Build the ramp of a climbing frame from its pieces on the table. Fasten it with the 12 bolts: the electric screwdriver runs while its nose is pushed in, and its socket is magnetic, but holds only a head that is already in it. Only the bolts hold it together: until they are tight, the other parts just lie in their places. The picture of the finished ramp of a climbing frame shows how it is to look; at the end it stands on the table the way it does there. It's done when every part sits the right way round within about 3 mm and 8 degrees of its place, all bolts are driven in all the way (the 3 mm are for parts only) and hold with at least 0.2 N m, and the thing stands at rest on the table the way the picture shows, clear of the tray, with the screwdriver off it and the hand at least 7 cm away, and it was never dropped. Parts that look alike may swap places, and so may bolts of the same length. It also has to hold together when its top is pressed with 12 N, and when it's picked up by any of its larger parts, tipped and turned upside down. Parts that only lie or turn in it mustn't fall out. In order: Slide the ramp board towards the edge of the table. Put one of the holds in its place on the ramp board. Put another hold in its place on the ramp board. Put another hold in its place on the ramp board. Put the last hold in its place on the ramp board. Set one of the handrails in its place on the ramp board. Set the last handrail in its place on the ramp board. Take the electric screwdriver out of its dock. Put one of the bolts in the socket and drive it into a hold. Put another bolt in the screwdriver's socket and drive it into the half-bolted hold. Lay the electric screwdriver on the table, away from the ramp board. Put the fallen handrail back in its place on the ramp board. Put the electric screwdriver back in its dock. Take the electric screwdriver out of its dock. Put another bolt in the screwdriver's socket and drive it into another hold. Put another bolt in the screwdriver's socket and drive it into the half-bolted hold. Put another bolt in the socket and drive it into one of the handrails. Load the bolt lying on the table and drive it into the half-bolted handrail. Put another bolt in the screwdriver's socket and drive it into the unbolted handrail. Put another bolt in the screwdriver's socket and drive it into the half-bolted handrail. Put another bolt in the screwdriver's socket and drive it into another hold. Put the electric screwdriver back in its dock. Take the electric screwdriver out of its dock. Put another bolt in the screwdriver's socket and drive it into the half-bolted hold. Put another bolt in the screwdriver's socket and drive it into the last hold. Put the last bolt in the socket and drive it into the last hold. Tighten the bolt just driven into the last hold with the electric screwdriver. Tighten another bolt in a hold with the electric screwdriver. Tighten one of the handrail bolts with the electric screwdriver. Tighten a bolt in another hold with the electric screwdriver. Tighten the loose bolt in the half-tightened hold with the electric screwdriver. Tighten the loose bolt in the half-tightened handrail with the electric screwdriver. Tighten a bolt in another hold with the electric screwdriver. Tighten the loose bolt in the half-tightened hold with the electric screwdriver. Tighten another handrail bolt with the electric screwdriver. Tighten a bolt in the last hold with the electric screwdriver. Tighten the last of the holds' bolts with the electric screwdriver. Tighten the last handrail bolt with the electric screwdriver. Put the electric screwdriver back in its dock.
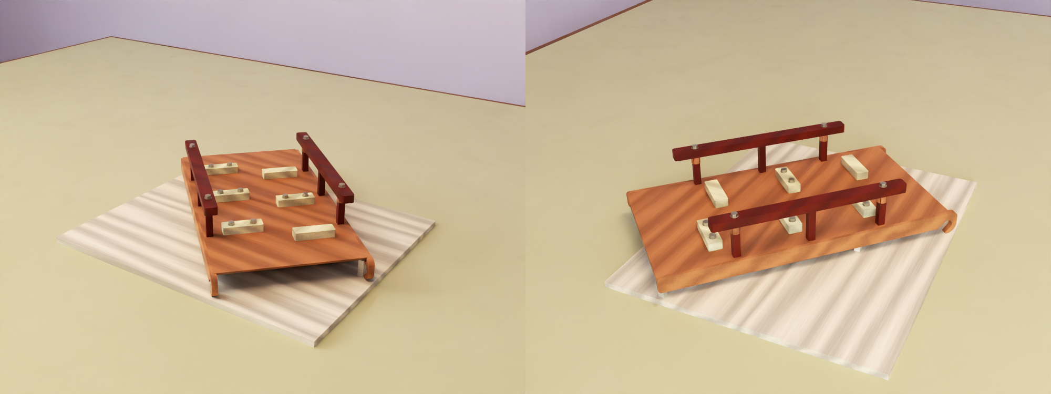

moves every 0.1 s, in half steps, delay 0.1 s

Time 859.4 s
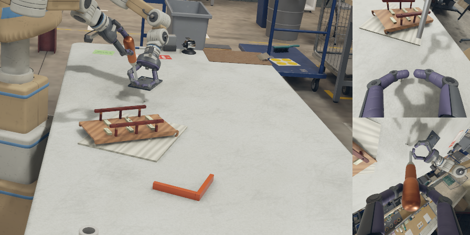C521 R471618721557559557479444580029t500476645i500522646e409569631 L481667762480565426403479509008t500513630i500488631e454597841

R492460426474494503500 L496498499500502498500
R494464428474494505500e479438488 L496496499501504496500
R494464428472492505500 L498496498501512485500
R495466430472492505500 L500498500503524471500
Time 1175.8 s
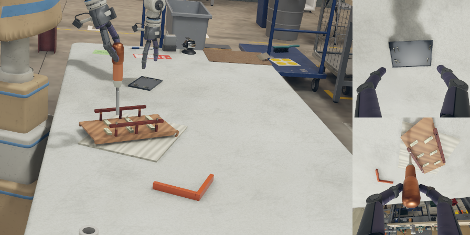C521 R467611663543590498513497599029t500476645i500522646e400540628 L488657818500600500532500595114t500566646i500435647e456567855

hold
hold
hold
hold
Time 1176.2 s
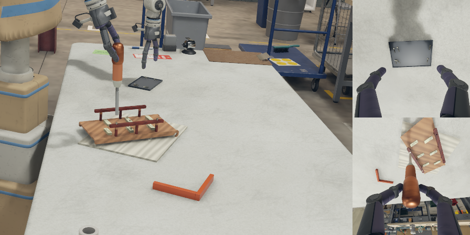C521 R467611663543590498513497599029t500476645i500522646e400540628 L488657818500600500532500595114t500566646i500435647e456567855

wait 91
Lt500496500i500503500
L496500501t500487500i500512500
L494502501i500512500
L488508500504500497500i500512500
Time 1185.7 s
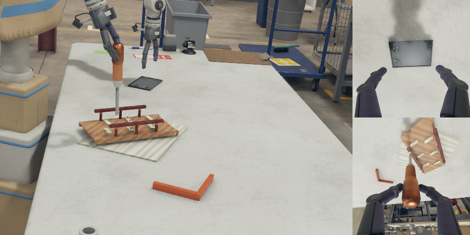C521 R467611663543590498513497599029t500476645i500522646e400540627 L488658818500600500532500595105t500560646i500439647e456567855

L484514499506500497500t500496500i500505500
L481518497506500497500t500497500i500505500
L481520497506500499500t500495500i500505500
L482520499506500499500t500502500i500505500
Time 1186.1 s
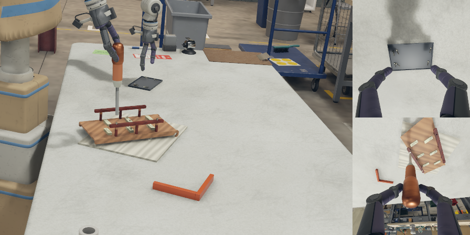C521 R467611663543590498513497599029t500476645i500522646e400540627 L486660818501600502532497595086t500552646i500449647e456568854

L479520498506500497500t500496500i500514499
L479518498506500497500t500488500i500523498
L481518497506500499500t500483499i500523497
L482518499506500499500t500501500i500490501
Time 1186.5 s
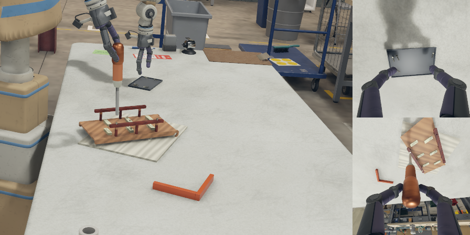C521 R467611663543590498513497599029t500476645i500522646e400540628 L482665818503600507532492594065t500546646i500464646e456571853

L482520499506500497500
L485522499504500497500
L490526500
L494522501502500500500
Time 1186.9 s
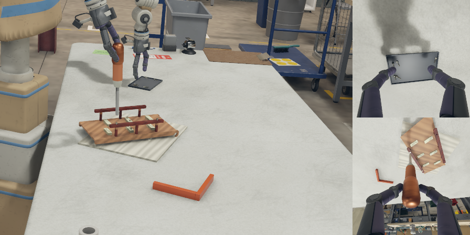C521 R467611663543590498513497599029t500476645i500522646e400540628 L479670818504599511532489594073t500546646i500456647e456574852

L498514500
L498510500
L498508500
L496506501
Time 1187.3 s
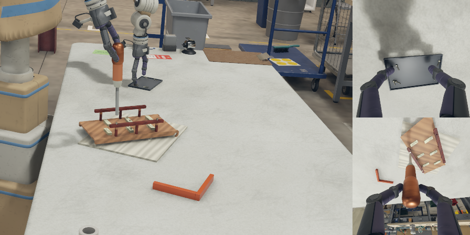C521 R467611663543590498513497599029t500476645i500522646e400540628 L479674818504599512532488594075t500546646i500454647e457576850

L496508501i500499500
hold
L498508502
L500508508i500497501
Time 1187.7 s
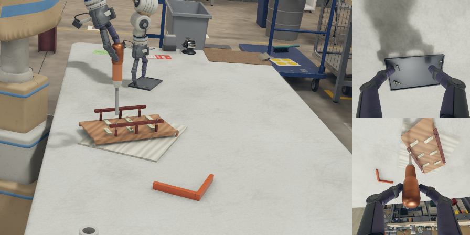C521 R467611662543590498513497599029t500476645i500522646e400540628 L479675818504599510532489594074t500546646i500456646e456577851

L500508512
L501508518i500496502
L501506518i500497501
L503498518i500501501
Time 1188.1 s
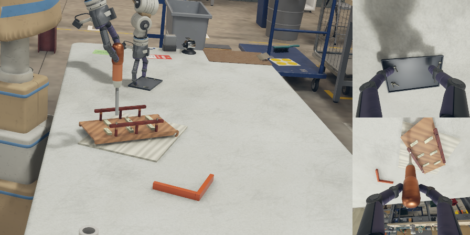C521 R467611662543590498513497599029t500476645i500522646e400540628 L479676819504599510532489594076t500546646i500454646e456577851

L503498518i500503500
L503498518i500504500
L503498516i500505500
hold
